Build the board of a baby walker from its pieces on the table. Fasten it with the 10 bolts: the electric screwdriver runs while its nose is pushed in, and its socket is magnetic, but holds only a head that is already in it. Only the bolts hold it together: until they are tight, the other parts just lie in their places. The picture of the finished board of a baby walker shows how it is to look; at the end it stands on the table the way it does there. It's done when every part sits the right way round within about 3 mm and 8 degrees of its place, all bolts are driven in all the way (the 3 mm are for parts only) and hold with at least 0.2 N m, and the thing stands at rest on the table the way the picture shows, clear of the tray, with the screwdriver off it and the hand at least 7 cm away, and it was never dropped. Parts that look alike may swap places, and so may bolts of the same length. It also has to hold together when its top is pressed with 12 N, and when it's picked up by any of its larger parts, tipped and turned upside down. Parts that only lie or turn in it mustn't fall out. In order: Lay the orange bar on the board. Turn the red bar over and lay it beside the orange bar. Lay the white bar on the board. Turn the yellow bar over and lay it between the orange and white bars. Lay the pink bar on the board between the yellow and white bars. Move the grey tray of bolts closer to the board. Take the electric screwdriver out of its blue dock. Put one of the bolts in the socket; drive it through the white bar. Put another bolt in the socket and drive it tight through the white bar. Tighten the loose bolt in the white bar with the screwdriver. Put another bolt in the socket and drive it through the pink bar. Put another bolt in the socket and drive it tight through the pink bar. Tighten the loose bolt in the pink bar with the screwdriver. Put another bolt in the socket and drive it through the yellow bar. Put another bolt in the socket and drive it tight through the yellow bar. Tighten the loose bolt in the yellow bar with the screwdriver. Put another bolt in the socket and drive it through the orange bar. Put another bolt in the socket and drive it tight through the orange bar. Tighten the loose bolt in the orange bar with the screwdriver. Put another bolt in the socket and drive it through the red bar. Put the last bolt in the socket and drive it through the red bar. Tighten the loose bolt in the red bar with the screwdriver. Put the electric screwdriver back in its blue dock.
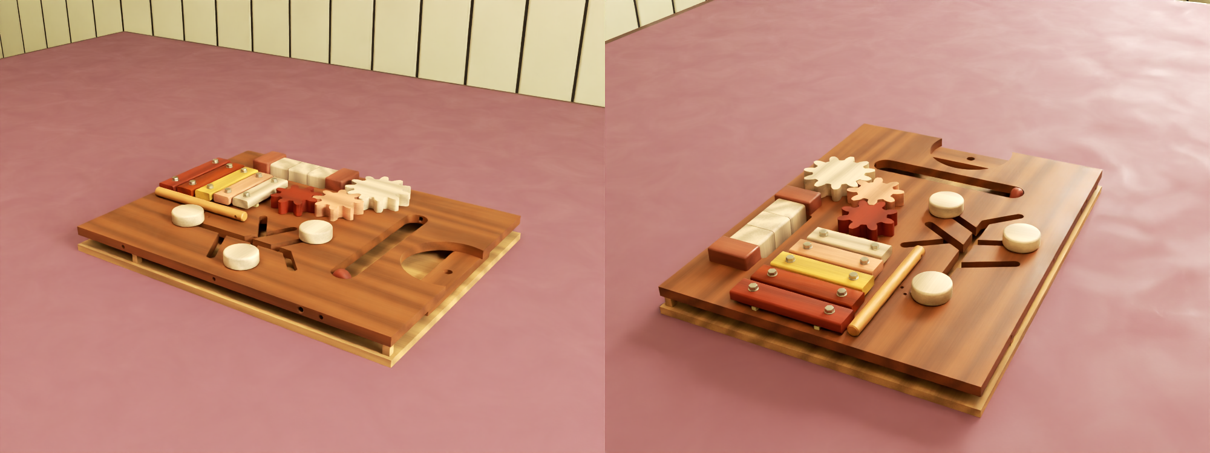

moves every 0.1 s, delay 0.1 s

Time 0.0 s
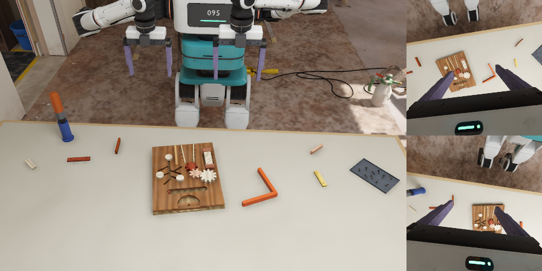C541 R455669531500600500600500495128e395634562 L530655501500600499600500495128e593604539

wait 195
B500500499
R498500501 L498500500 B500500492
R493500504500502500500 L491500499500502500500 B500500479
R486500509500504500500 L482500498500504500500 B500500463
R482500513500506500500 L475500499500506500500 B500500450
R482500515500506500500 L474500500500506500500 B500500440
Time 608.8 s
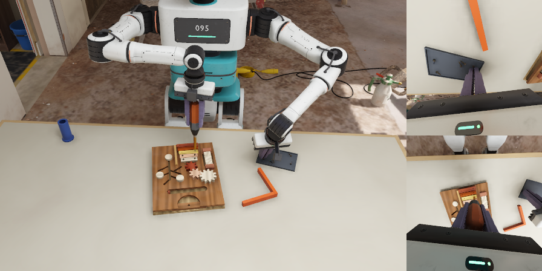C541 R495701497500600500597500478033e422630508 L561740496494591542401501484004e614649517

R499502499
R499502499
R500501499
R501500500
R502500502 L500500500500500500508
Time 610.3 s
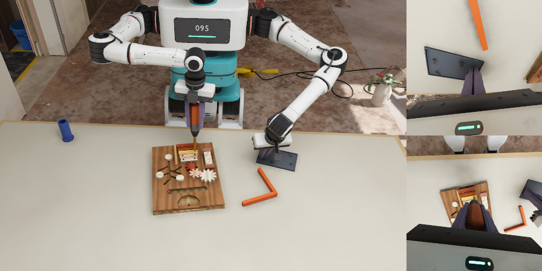C541 R495702497499600500597501477033e422631508 L561740496494591542401501484003e614649517

R499500500
R500500500
R501500499
hold
R501500500
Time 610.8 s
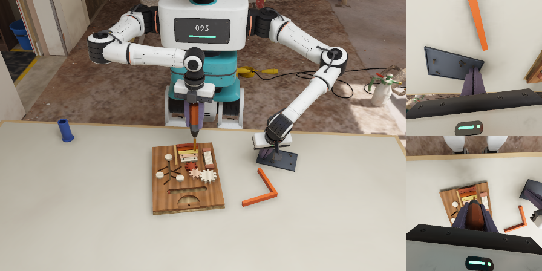C541 R495702497499600500597501478033e422631508 L561740496494591542401501484003e614649517

hold
hold
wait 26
R500501500 L501499500
R500501501 L501497499
R500503501 L501496499
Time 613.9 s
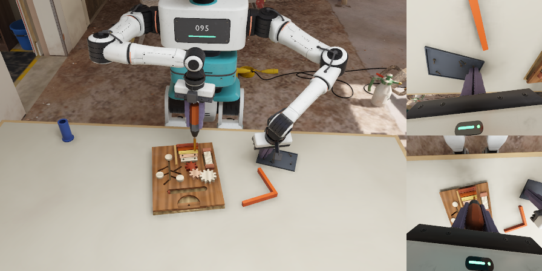C541 R495702497499600500597501477033e422631508 L561740496494591542401500484003e614648518

R501504500 L502496499
R501504500 L503498499
R500504499 L503501499
R500503500 L502503499
L501504500
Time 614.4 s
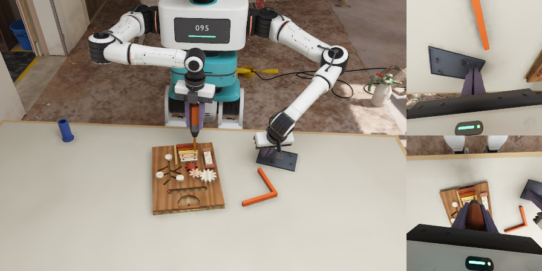C541 R495703497499600500597501477033e422631508 L562739496494591542401500484003e614648518

R501502500 L500503500
L500502500500500500515
L500501499500500500506
R500503500
L500500500
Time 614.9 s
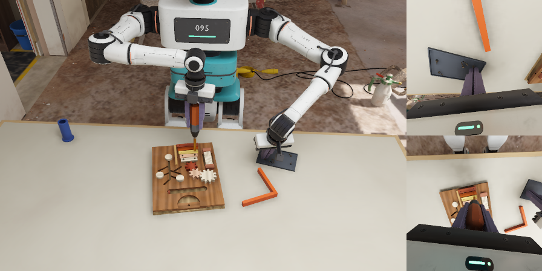C541 R495703497499600500597501478033e422631508 L562740496494591542401501484012e614649518

hold
hold
R501503499
hold
L500500500499500500500
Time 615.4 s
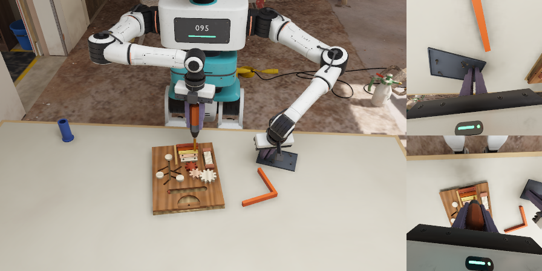C541 R495703497499600500597501478033e422632508 L562740496494591542401501484007e614649518

R500503500 L500501500496500500500
L500501499493500499500
L501501499488500498500
L501502499482500497500
L501502499479500497500
